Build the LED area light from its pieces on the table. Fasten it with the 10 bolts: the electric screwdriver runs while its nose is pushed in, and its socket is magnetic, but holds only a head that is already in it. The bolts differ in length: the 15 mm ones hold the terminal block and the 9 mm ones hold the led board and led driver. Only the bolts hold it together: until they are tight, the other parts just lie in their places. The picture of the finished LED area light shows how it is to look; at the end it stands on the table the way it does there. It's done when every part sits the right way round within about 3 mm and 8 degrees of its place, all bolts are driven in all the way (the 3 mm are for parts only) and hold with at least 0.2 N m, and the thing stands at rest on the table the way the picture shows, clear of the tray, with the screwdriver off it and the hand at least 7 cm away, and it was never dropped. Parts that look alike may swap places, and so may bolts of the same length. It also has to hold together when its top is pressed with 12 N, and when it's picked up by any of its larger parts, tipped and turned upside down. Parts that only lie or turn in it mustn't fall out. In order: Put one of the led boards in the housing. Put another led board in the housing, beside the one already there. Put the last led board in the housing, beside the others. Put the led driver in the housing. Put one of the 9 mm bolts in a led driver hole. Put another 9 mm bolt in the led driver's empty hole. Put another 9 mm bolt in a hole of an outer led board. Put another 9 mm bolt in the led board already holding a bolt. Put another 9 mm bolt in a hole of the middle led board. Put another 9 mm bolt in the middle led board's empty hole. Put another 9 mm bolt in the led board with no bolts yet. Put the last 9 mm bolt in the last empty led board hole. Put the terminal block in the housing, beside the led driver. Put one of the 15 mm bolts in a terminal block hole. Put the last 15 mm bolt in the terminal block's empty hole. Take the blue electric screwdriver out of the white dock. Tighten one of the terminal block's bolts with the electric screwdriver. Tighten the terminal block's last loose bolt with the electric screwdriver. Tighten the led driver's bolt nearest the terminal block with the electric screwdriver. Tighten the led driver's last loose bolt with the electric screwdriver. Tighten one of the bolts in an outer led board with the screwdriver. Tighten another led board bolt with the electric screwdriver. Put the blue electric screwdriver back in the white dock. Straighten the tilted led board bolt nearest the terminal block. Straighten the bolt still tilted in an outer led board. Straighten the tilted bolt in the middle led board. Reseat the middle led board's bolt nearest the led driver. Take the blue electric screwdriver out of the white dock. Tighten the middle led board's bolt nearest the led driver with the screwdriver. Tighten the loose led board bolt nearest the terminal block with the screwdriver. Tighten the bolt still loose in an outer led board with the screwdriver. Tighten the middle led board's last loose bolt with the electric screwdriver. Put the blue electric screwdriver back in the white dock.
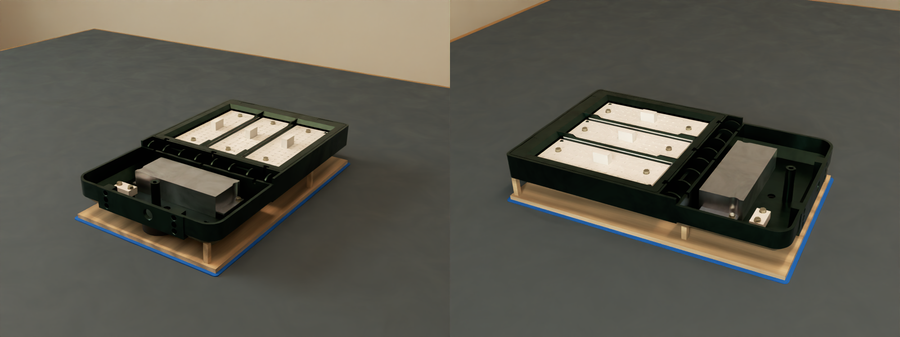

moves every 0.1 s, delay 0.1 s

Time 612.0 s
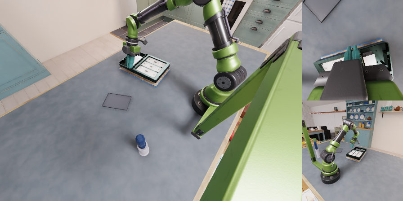C557 R466613395479595477426500567006e542526376

R505500549500506500500
R503502545500506500500
R502503540500505500500
R501510526500503500500
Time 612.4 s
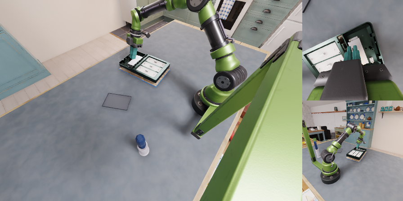C557 R468613415477595479433500574006e542532384

R501519513
R501519505
R501512501
R500507500
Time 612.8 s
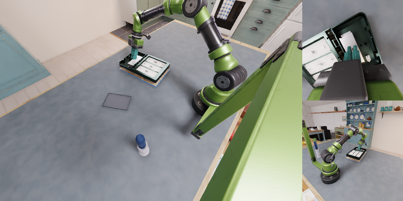C557 R469619420477595479434500575006e540538388

R500506499500501500507
R500504499
hold
hold
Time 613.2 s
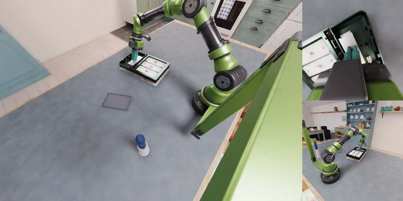C557 R469621420477595479435500576006e540539388

hold
hold
hold
hold
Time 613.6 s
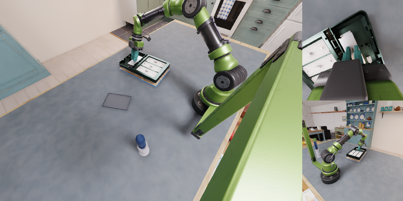C557 R469621420477595479435500576013e540539388

hold
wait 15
R500500500498499502500
R500499500494498506500
R500498500489496511500
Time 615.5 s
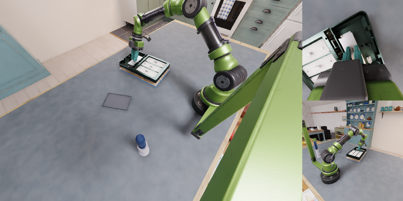C557 R469621420475594477434501575013e540539389

R500497500484495516500
R501496500481495519500
R501496500480495521500
R501497501479496521500
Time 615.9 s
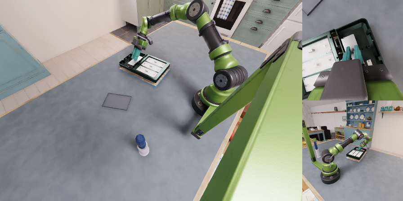C557 R469620420456577454429501570013e548546397

R501498502478498521500
R501499502480500519500
R501500501484501515500
R501500500489500510500
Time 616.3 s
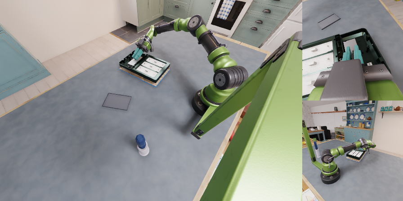C557 R469619421439545435427500568013e555563406

R501500500493500506500
R501501500496500503500
R500501500497500502500
R500500500498500502500
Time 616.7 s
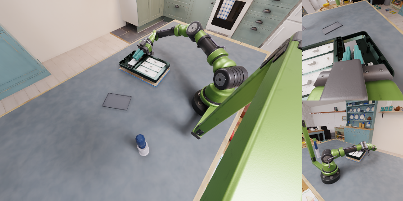C557 R470619421435533431427500568013e557571408

R500500500498500502500
R500501500498500502487
hold
hold
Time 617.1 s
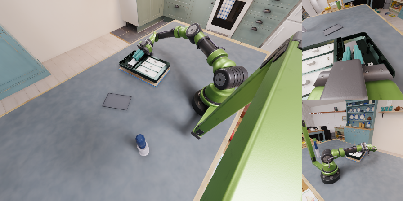C557 R470619421434529430427500568013e557573408

hold
hold
hold
hold
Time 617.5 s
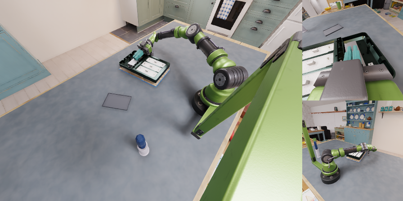C557 R470619421434529430427500568006e557573408

hold
hold
hold
hold
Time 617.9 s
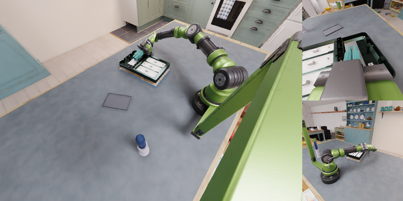C557 R470619421434529430427500568006e557573408

hold
hold
hold
hold
